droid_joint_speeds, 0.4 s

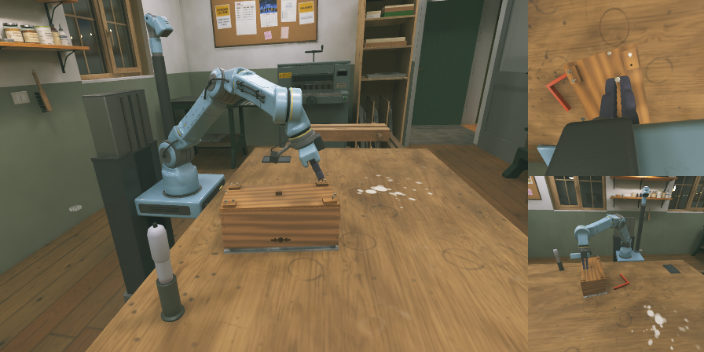R joints 23 45 -28 61 21 76 -83, 650 -358 208, 41 5 -91, 11 -99 0, 6. Torso joints 403. Base. Camera 661 -1092 479, -20 91 -35, 98 19 -5

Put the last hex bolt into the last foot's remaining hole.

[0.15, 0.13, 0.11, -0.14, 0.09, -0.01, -0.19, 0.93, 0.000, 0.000, 0.000, 0.000]
